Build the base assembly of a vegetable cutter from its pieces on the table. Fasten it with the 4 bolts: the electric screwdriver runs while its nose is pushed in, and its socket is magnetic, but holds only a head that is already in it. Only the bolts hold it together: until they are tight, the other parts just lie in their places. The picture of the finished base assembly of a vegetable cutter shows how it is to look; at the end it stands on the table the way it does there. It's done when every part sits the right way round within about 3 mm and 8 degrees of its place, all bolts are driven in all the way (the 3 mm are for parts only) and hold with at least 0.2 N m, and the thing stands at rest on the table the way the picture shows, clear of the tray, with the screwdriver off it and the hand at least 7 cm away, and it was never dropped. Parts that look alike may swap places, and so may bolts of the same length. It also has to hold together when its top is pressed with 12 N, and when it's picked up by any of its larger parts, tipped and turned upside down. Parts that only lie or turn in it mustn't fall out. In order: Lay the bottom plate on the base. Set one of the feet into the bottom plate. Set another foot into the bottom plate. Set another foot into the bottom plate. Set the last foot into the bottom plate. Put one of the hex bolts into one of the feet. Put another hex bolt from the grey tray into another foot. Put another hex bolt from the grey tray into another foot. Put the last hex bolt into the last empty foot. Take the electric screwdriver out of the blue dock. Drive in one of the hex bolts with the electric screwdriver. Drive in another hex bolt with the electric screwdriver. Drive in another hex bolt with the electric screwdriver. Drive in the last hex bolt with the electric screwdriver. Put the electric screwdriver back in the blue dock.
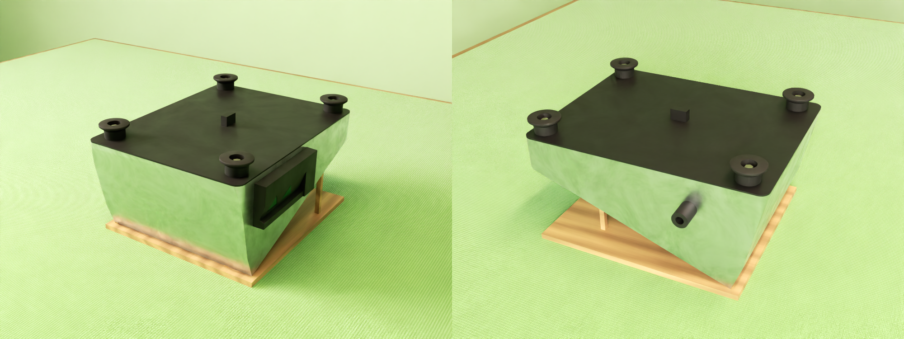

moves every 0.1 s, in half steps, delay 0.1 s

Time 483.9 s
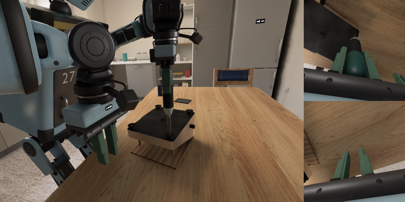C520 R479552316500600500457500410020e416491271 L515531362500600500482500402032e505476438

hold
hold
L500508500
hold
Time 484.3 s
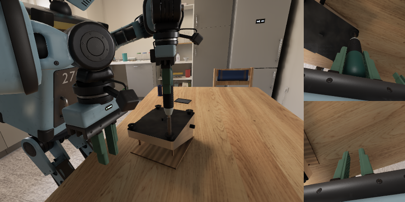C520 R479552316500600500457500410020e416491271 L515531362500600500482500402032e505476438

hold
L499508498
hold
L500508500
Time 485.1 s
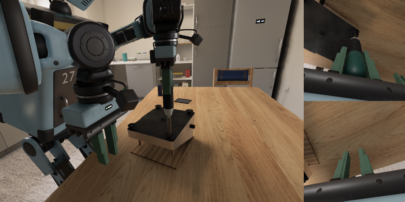C520 R479552316500600500457500410020e416491271 L515532362500600500482500402032e505476438

hold
hold
L499508498
hold
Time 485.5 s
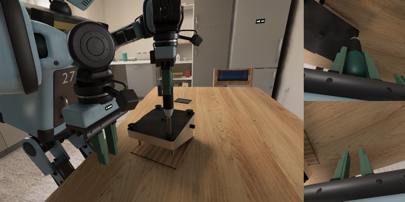C520 R479552316500600500457500410020e416491271 L515532362500600500482500402032e506476439

L500510500
hold
hold
hold
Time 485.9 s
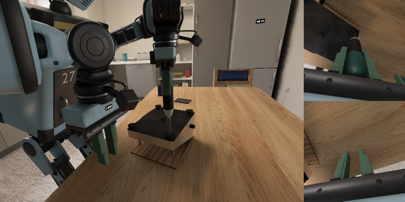C520 R479552316500600500457500410020e416491271 L515532362500600500482500402032e506476438

hold
hold
L501510497
hold
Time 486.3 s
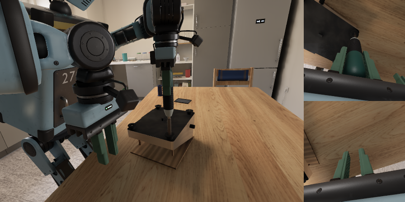C520 R479552316500600500457500410020e416491271 L515532362500600500482500402032e506476438

hold
L500508500
L500508500
L500510500
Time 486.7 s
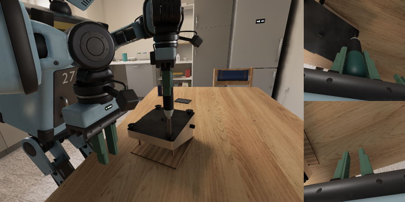C520 R479552316500600500457500410020e416491271 L515533362500600500482500402032e506477438

hold
hold
hold
hold
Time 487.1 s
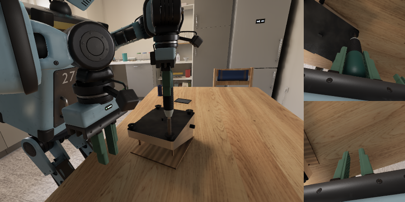C520 R479552316500600500457500410020e416491271 L515533362500600500482500402032e506477438

hold
hold
hold
hold
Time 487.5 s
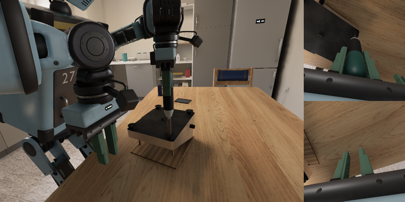C520 R479552316500600500457500410020e416491271 L515533362500600500482500402032e506477438

hold
hold
hold
hold
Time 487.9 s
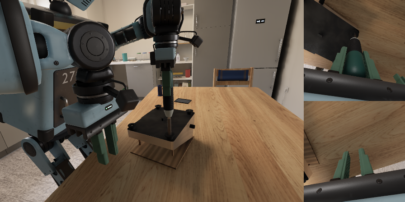C520 R479552316500600500457500410020e416491271 L515533362500600500482500402032e506477438

hold
hold
hold
hold
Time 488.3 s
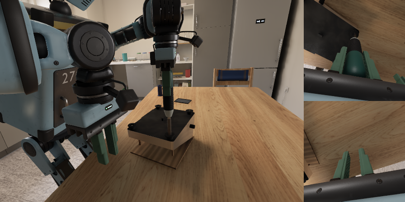C520 R479552316500600500457500410020e416491271 L515533362500600500482500402032e506477438

hold
hold
hold
hold
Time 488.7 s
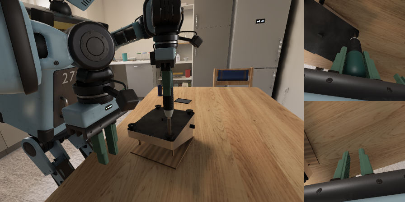C520 R479552316500600500457500410020e416491271 L515533362500600500482500402032e506477438

hold
hold
hold
hold
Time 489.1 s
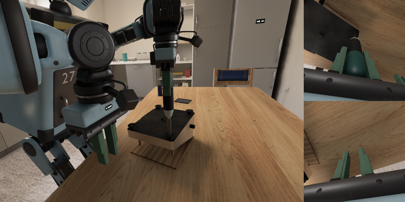C520 R479552316500600500457500410020e416491271 L515533362500600500482500402032e506477438

hold
hold
hold
hold
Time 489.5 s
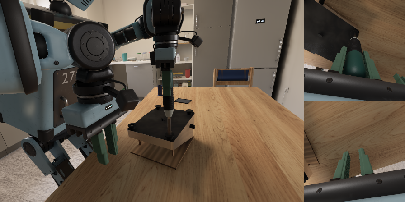C520 R479552316500600500457500410020e416491271 L515533362500600500482500402032e506477438

hold
hold
hold
hold
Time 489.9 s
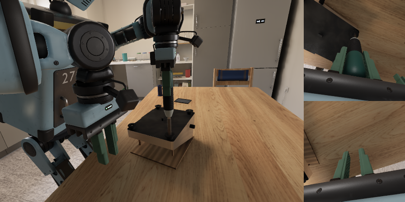C520 R479552316500600500457500410020e416491271 L515533362500600500482500402032e506477438

hold
hold
hold
hold
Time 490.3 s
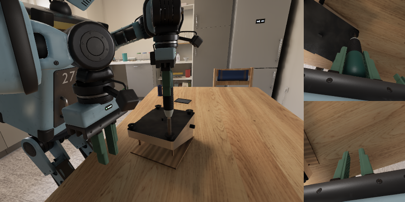C520 R479552316500600500457500410020e416491271 L515533362500600500482500402032e506477438

hold
hold
hold
hold
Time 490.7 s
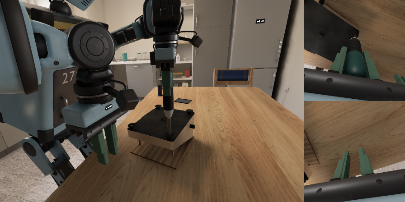C520 R479552316500600500457500410020e416491271 L515533362500600500482500402032e506477438

hold
hold
hold
hold
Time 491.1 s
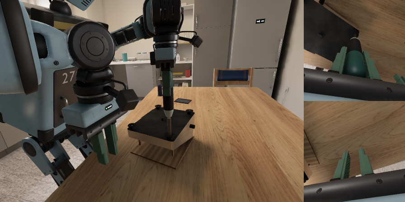C520 R479552316500600500457500410020e416491271 L515533362500600500482500402032e506477438

hold
hold
hold
hold
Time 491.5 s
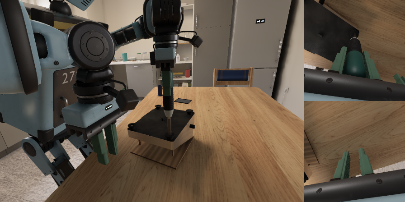C520 R479552316500600500457500410020e416491271 L515533362500600500482500402032e506477438

hold
hold
hold
hold
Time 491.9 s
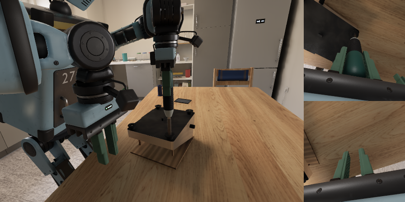C520 R479552316500600500457500410020e416491271 L515533362500600500482500402032e506477438

hold
hold
hold
hold
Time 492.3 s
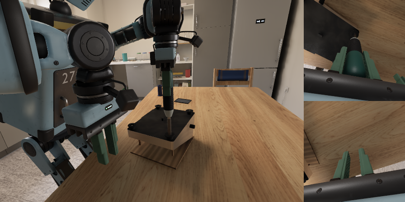C520 R479552316500600500457500410020e416491271 L515533362500600500482500402032e506477438

hold
hold
hold
hold
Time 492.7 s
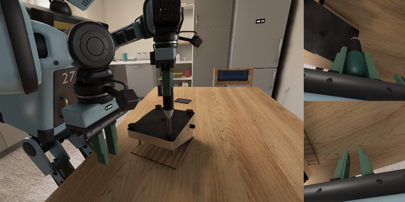C520 R479552316500600500457500410020e416491271 L515533362500600500482500402032e506477438

hold
hold
hold
hold
